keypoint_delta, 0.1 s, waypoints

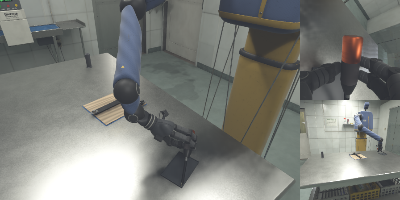R 156 593 589, 81 58 -4, 50 -73 -47, 27, tips 0 -26 176, 15 24 177, -15 24 178. Base. Camera 669, 0 54 84, 100 0 0

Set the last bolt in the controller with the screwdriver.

R495508506518475482499493495t500518493i500486496m500485495 B500500500
